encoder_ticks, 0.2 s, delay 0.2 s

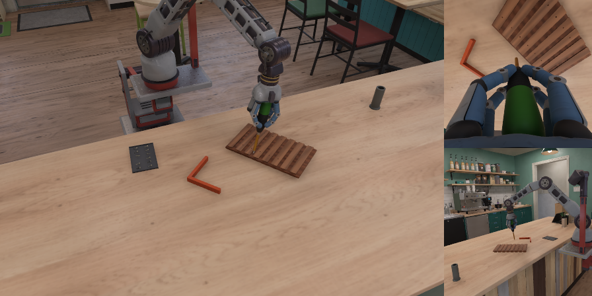R joints -22 37 82 -8 62 -55, 896 212 191, 3 -11 -99, 16 98 -11, 6, tips 20 -10 145, 18 13 146, -18 12 145, -18 -11 145. Torso joints 355. Base. Camera 1757 -284 928, -70 28 -66, 38 93 0
1794,2470,2984,1959,2751,1424,6,20,-10,145,18,13,146,-18,12,145,-18,-11,145,355,0,0,2048

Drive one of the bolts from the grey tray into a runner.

1786,2521,2904,2043,2728,1458,0,19,3,139,18,-10,135,-18,-6,136,-18,10,135,355,0,0,2048
